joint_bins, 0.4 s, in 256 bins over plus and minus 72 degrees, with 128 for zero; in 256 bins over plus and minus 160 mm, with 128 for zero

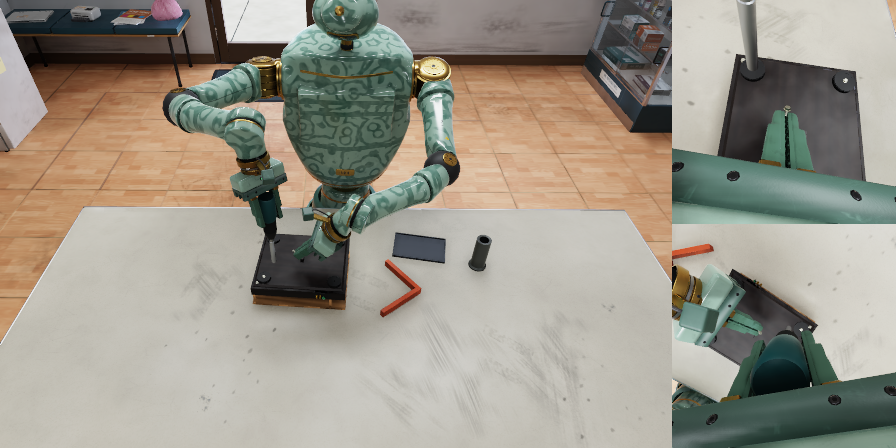R joints 111 35 -83 84 129 -108 42, 602 -164 275, 18 17 -97, 68 -73 0, 37. L joints 82 7 -72 64 -104 77 -73, 565 -107 123, -10 -67 -73, -99 15 -1, 2. Torso joints 244. Base. Camera 1397 13 991, -73 -3 -68, -3 100 0

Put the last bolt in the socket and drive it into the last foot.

133 110 126 127 130 130 141 64 110 152 145 146 142 129 109 0 128 128 128 128
